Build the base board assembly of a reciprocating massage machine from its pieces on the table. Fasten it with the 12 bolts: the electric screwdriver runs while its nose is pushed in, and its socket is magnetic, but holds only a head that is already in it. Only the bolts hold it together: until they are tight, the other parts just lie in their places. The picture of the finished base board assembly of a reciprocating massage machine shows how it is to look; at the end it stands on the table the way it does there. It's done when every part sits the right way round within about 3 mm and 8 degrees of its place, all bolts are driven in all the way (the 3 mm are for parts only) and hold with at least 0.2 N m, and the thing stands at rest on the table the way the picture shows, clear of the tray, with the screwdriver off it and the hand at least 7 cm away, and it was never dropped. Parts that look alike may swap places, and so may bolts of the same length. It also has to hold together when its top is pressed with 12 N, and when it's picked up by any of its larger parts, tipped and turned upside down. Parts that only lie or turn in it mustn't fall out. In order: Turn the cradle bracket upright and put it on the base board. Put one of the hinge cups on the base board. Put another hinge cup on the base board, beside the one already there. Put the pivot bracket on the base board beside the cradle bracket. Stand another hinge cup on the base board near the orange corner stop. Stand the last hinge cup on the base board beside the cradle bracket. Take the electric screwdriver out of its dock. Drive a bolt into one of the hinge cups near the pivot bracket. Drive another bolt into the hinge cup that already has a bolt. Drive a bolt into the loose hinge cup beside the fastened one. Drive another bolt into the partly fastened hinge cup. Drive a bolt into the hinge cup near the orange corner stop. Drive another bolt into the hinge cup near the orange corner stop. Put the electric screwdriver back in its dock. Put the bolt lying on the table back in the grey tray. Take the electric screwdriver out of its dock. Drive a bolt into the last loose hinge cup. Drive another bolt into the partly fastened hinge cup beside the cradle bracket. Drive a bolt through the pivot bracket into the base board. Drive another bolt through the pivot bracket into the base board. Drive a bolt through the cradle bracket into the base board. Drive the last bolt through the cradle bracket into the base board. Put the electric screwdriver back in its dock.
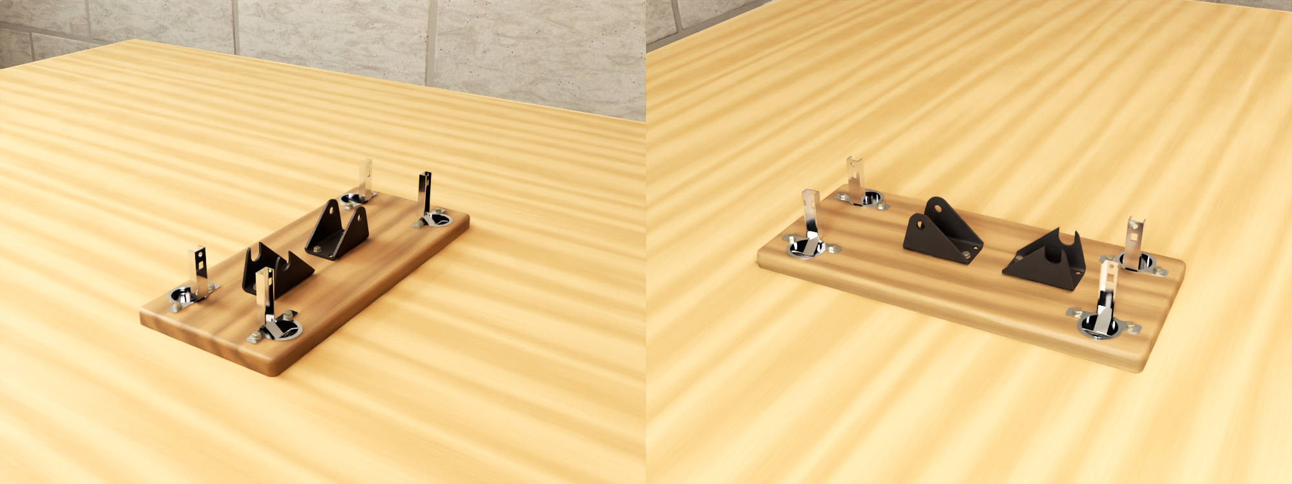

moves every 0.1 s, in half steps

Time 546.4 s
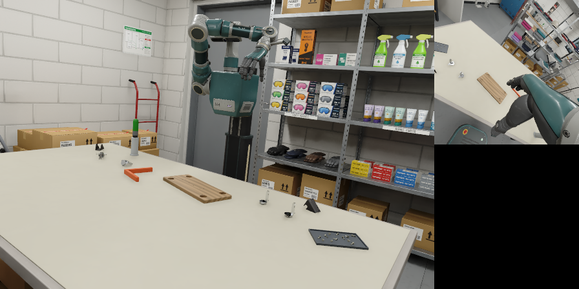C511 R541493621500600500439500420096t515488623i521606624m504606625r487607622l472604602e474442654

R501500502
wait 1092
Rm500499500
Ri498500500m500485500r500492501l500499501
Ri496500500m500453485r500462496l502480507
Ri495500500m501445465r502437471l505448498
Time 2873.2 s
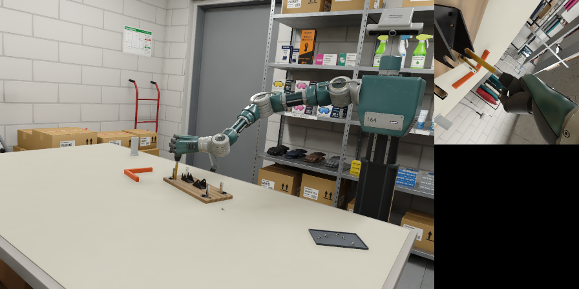C511 R458571595432499574427513433000t535564602i520538567m506537566r491535560l478533557e555522630

R521492458535500516500i501508488
R520492461532500515500e494526461
R519492464530500513500r498511496
R514484472522498510500l500507492
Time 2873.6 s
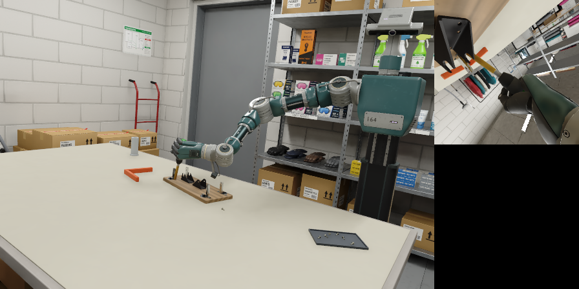C511 R462569586433476570425521437000t535564602i520538567m506537566r491535560l478533557e554527623

R510470483512498503500
R506454493504496500500
R500442500501492497500
R505442496498488494500
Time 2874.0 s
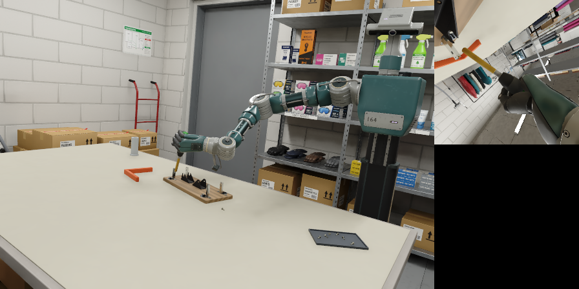C511 R462560585431473567428523435000t535564602i520538567m506537566r490535560l478533558e553523626

R519450483497486493500
R537468465496482491500
R555488446496480491500
R566500435498478490500r499511496
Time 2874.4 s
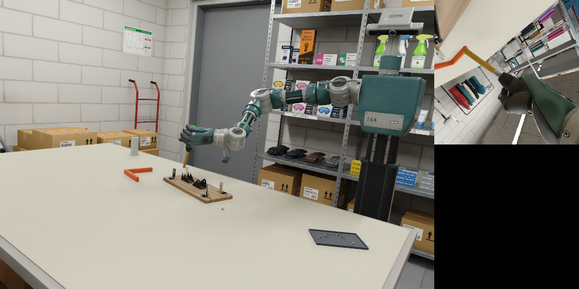C511 R471554575420480556440526424000t535564602i520538567m506537566r490535560l478533558e554517632

R566504435498478490500
R566504440496478491500i500508489
R564506440496480491500
R564504440496480491500
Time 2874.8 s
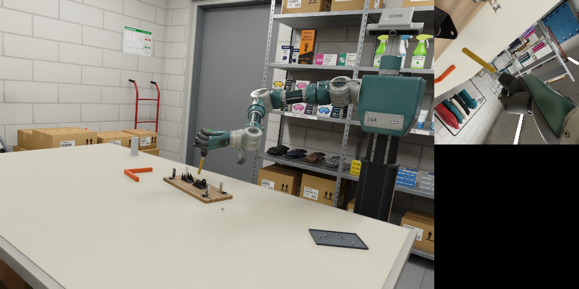C511 R484556561411487543455528415000t535564602i520538567m506537566r491535560l478533558e554517633

R564502440496480491500e497500493
R564502440496478491500
R564504440496478491500
R564506440497480493500
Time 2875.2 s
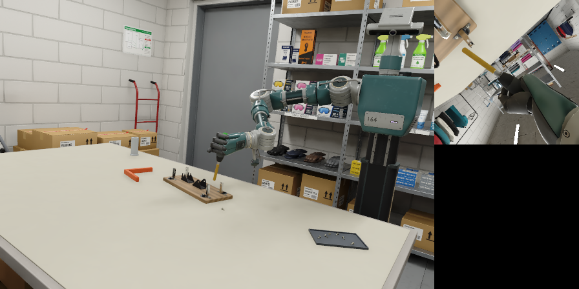C511 R498557547404494528472528408000t535564602i520538567m506537566r491535560l478533558e554518631

R564504440495480493500
R566504440495478493500
R566504440497478493500
R566504440497478493500i501508489r498511496e494514476
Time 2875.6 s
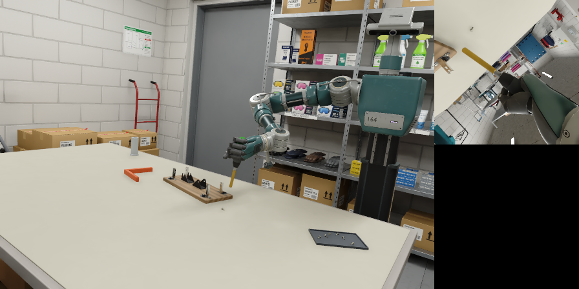C511 R512559533401499512488527404000t535564602i520538567m506537566r491535560l478533558e553523627

R566504440495478493500l500506492
R565502438495478493500
R567504437497478493500
R567504437495478493500
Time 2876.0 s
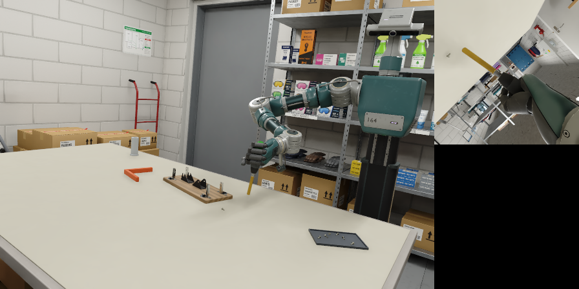C511 R526560519400504496505524403000t535564602i520538567m506537566r490535561l477533558e553527621

R567506439495478493500
R567506439495478493500e500520463
R569504438495478493500
R568502436495478493500
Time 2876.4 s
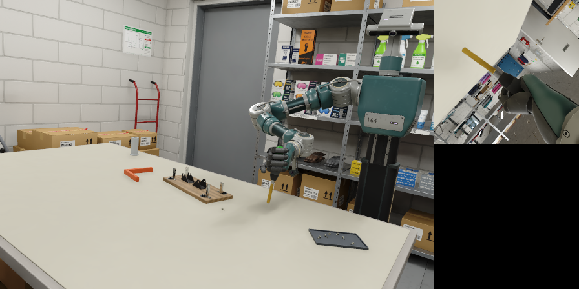C511 R540562504402508479522520404000t535564602i520538567m506537566r490535561l477533558e553533612

R569506438496478495500
R570506440496478495500
R570506440496478495500e506518458
R569506438494478496500m499508493
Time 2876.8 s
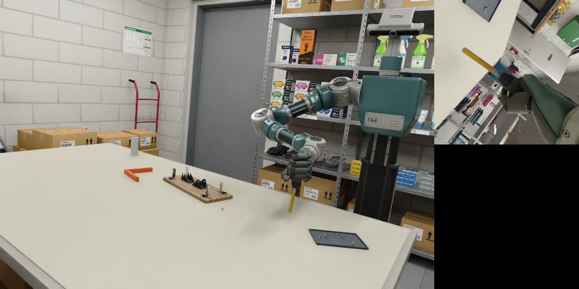C511 R555564490407509463538516409000t535564602i520538567m506537566r490535560l477533558e555539603

R571504437494478496500
R570506440496478495500
R567506443496476495500e511514459
R554514453494478496500r499511496
